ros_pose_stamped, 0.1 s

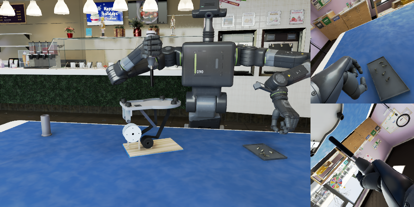R 577 -264 394, 87 -50 -6, 49 87 -11, 0, tips 36 65 102, 19 35 72, 6 34 72, -9 30 68, -21 28 67. L 487 272 69, 8 -17 -98, -91 -41 0, 3, tips 18 -34 106, 18 -60 108, 6 -43 74, -10 -40 66, -22 -39 59. Base. Camera 1491 -43 381, -97 -17 -20, -18 98 -1
right_pose: {position: {x: 0.5766, y: -0.2636, z: 0.3945}, orientation: {x: 0.148, y: 0.713, z: -0.212, w: 0.652}}
right_gripper: {position: 0.0000}
right_thumb: {thumb_x: 0.0358, thumb_y: 0.0646, thumb_z: 0.1021}
right_index: {index_x: 0.0195, index_y: 0.0354, index_z: 0.0719}
right_middle: {middle_x: 0.0056, middle_y: 0.0340, middle_z: 0.0715}
right_ring: {ring_x: -0.0087, ring_y: 0.0296, ring_z: 0.0683}
right_little: {little_x: -0.0209, little_y: 0.0284, little_z: 0.0670}
left_pose: {position: {x: 0.4871, y: 0.2718, z: 0.0691}, orientation: {x: 0.834, y: -0.543, z: 0.081, w: 0.051}}
left_gripper: {position: 0.0028}
left_thumb: {thumb_x: 0.0176, thumb_y: -0.0339, thumb_z: 0.1062}
left_index: {index_x: 0.0183, index_y: -0.0600, index_z: 0.1079}
left_middle: {middle_x: 0.0064, middle_y: -0.0434, middle_z: 0.0740}
left_ring: {ring_x: -0.0095, ring_y: -0.0404, ring_z: 0.0658}
left_little: {little_x: -0.0216, little_y: -0.0389, little_z: 0.0594}
base: {forward: 0.0000, left: 0.0000, turn_left: 0.000}

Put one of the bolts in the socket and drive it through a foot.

right_pose: {position: {x: 0.5766, y: -0.2636, z: 0.3949}, orientation: {x: 0.149, y: 0.715, z: -0.211, w: 0.650}}
right_thumb: {thumb_x: 0.0338, thumb_y: 0.0737, thumb_z: 0.0968}
right_index: {index_x: 0.0204, index_y: 0.0444, index_z: 0.0519}
right_middle: {middle_x: 0.0053, middle_y: 0.0419, middle_z: 0.0545}
right_ring: {ring_x: -0.0107, ring_y: 0.0416, ring_z: 0.0473}
right_little: {little_x: -0.0226, little_y: 0.0398, little_z: 0.0442}
left_pose: {position: {x: 0.4887, y: 0.2699, z: 0.0700}, orientation: {x: 0.781, y: -0.617, z: 0.073, w: 0.055}}
left_gripper: {position: 0.0026}
left_thumb: {thumb_x: 0.0174, thumb_y: -0.0335, thumb_z: 0.1055}
left_index: {index_x: 0.0180, index_y: -0.0599, index_z: 0.1083}
left_middle: {middle_x: 0.0063, middle_y: -0.0435, middle_z: 0.0739}
left_ring: {ring_x: -0.0095, ring_y: -0.0404, ring_z: 0.0659}
left_little: {little_x: -0.0215, little_y: -0.0389, little_z: 0.0595}
